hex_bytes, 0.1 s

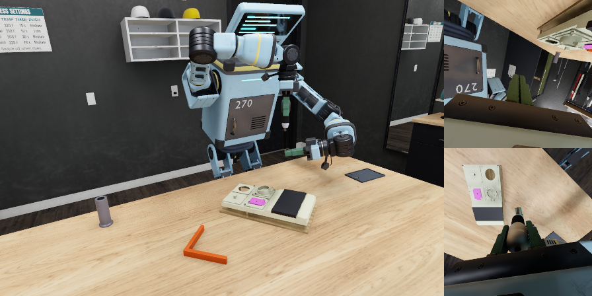R 239 195 1010, 0 100 0, 26 0 97, 34. L 250 363 1007, -93 20 30, -31 0 -95, 2. Base. Camera 1294, -2 31 95, 100 5 0

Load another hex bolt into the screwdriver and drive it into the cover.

800800800800800800FFF7F97FB803800800800FFF800800800
